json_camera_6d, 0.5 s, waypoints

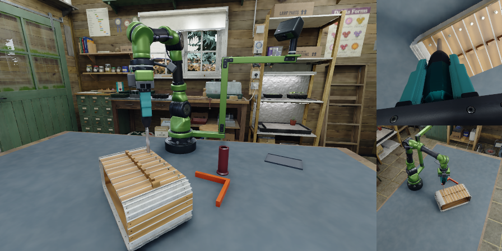R -133 -44 548, 2 97 26, 32 24 -92, 31. Camera 366, 0 -97 -26
{"arm": {"position": [-0.133, -0.044, 0.548], "rotation": [0.948, -0.098, 0.304, 0.319, 0.241, -0.917], "gripper": 0.031}}

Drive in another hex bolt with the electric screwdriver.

{"arm": {"position": [-0.131, -0.072, 0.540], "rotation": [0.917, -0.120, 0.381, 0.399, 0.231, -0.887], "gripper": 0.000}}
